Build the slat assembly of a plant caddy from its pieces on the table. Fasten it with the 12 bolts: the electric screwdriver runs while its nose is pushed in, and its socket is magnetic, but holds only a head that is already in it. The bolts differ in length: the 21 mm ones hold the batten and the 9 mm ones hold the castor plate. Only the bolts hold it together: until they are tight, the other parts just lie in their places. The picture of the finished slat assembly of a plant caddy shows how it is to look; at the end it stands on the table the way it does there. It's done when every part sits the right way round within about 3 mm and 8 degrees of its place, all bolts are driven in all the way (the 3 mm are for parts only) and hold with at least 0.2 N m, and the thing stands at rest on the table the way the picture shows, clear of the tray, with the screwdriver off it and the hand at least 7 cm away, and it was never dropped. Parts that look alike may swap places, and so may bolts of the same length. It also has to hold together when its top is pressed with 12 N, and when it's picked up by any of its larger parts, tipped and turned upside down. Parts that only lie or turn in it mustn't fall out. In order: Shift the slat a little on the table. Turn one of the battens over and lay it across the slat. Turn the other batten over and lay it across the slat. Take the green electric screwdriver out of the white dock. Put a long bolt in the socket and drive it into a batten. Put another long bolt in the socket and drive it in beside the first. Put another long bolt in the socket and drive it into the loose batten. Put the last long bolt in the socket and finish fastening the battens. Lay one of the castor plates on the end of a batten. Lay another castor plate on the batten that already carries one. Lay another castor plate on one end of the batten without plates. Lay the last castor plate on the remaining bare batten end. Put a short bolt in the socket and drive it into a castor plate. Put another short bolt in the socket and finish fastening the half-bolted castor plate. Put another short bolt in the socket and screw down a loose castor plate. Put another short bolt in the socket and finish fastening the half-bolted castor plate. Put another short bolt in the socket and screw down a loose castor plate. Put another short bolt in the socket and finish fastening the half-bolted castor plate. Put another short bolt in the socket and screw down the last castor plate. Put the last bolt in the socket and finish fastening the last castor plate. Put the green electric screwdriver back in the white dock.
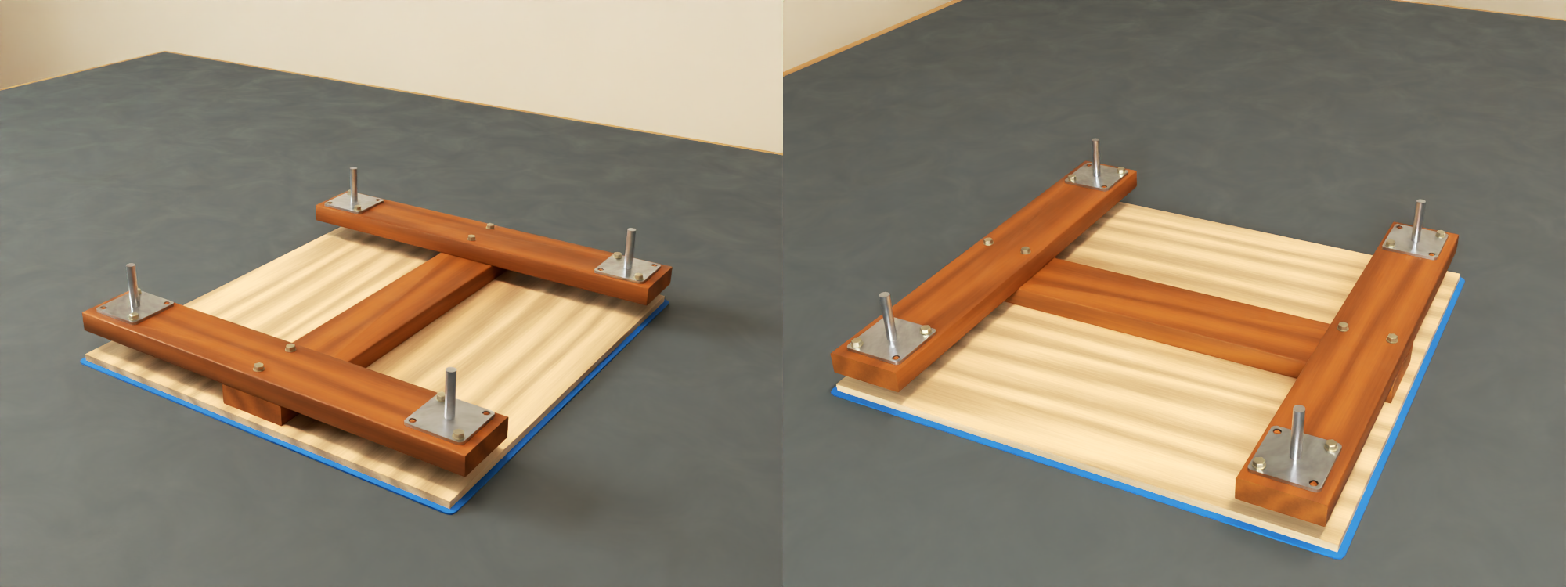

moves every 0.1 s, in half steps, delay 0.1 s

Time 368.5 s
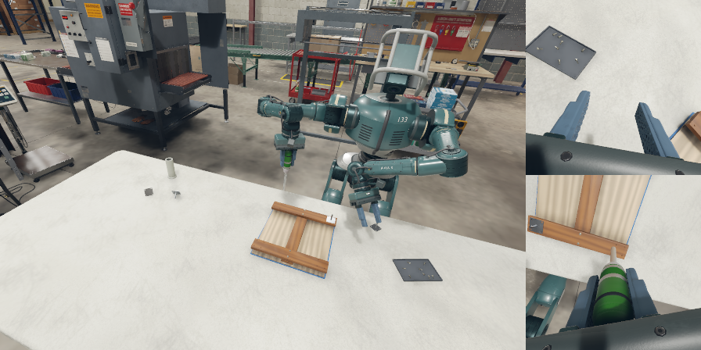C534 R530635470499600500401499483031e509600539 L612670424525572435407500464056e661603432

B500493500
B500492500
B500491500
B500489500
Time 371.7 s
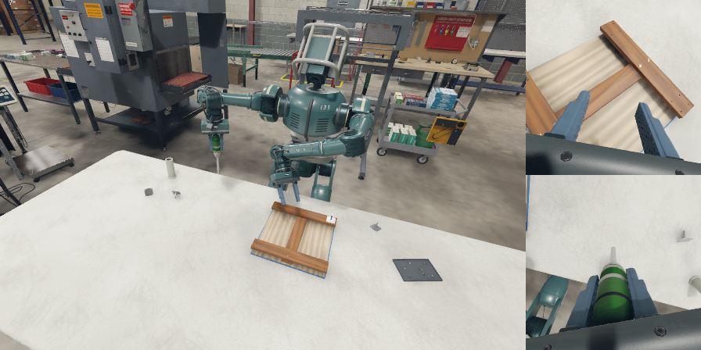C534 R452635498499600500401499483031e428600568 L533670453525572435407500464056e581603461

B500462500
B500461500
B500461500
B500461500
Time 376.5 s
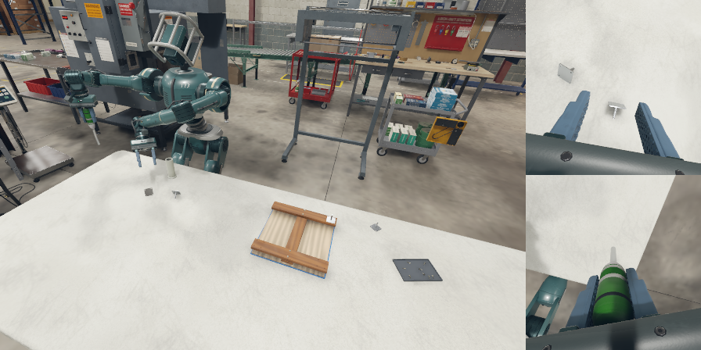C534 R285635558499600500402499482031e262600627 L366670513526572436407500463056e415603521

B500488500
B500489500
B500490500
B500492500
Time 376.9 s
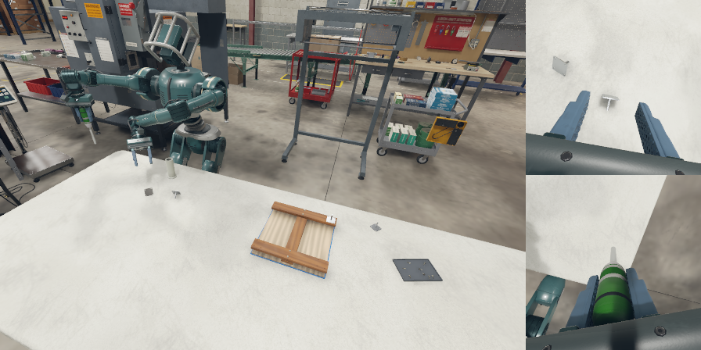C534 R280635560499600500402499482031e257600629 L361670515526572436407500463056e410603523

B500494500
B500495500
B500496500
B500497500
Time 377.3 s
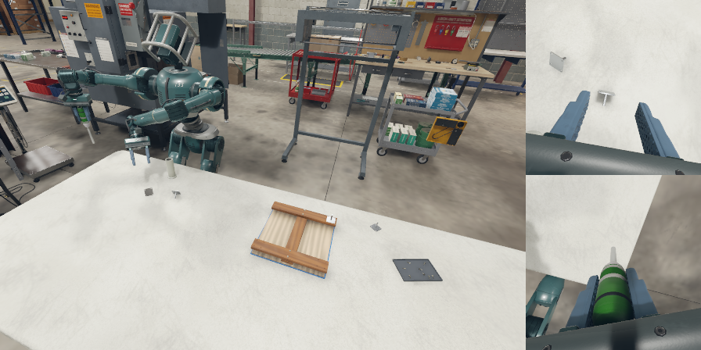C534 R277635561499600500402499482031e255600630 L359670516526572436407500463056e408603524

hold
hold
hold
hold
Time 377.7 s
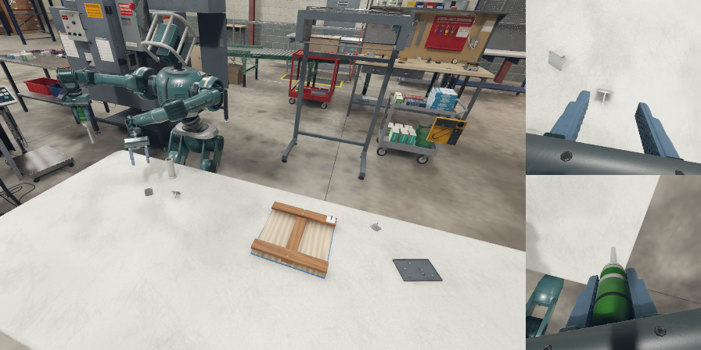C534 R277635561499600500402499482031e255600630 L358670516526572436407500463056e408603524

hold
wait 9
L502512500
L506530501
L510552501
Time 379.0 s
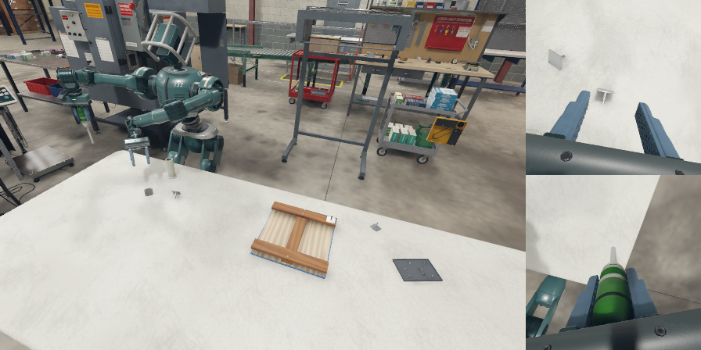C534 R277635561499600500402499482031e254600630 L359673516526572435407500463056e408605524

L512570499
L510570499
L508558501500502500500e496528504
L506544501
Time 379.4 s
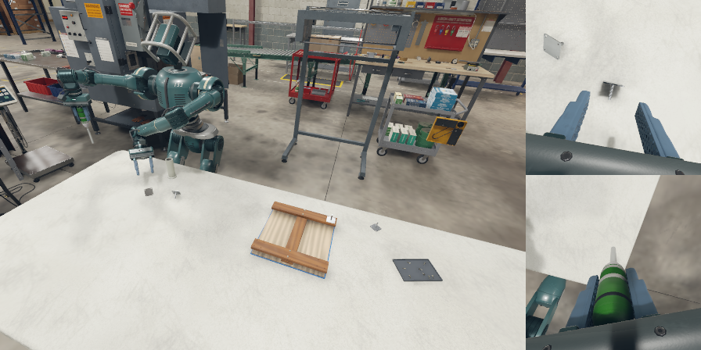C534 R277635561499600500402499482031e254600630 L361688516526572435407500464056e407614525

L502532500
L500520502
hold
hold
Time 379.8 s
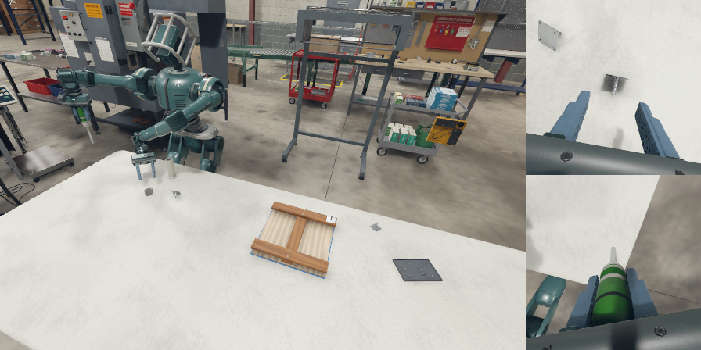C534 R277635561499600500402499482031e255601630 L361693516525572435407500464056e407617525

hold
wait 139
L500502498500500500463
L503510488
L506522476500498500500
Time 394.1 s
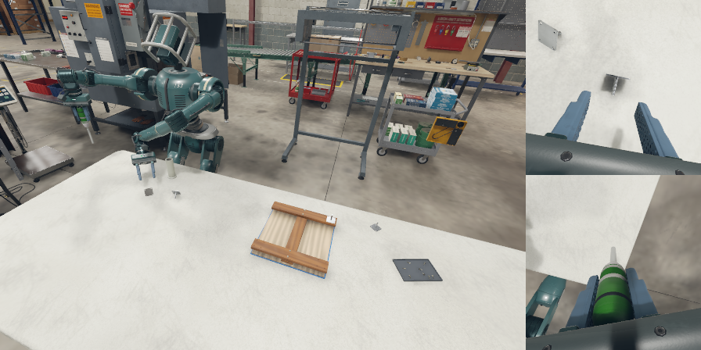C534 R277635561499600500402499482031e255601630 L361693516525572435407500464045e407617525

L509530471
L509530471
L508526475
L508522479
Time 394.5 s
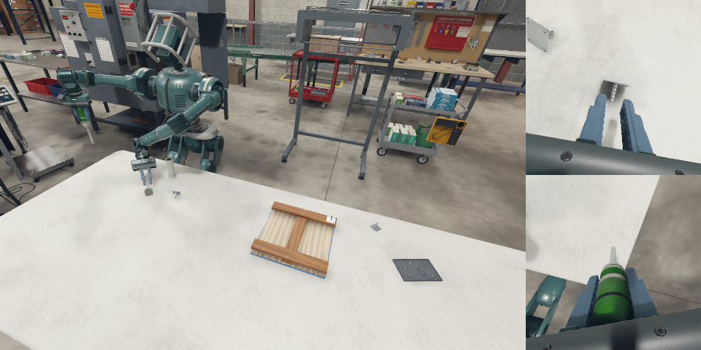C534 R277635561499600500402499482031e255601630 L363699509526572436407500463019e409620525

L508520481e504504500
L508518483
L505516488
L505512490
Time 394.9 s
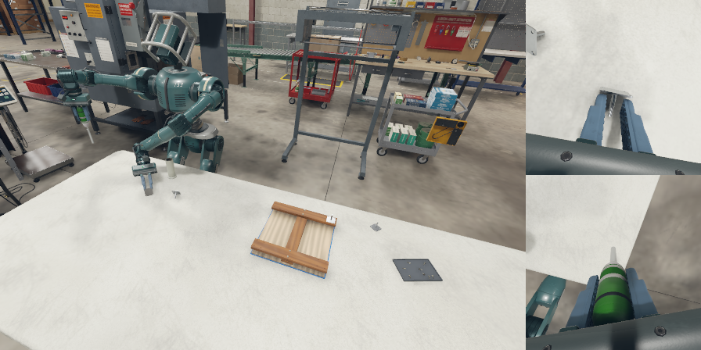C534 R277635561499600500402499482031e254600630 L365704505526572436407500463019e410622525

L503506494
hold
hold
hold
hold
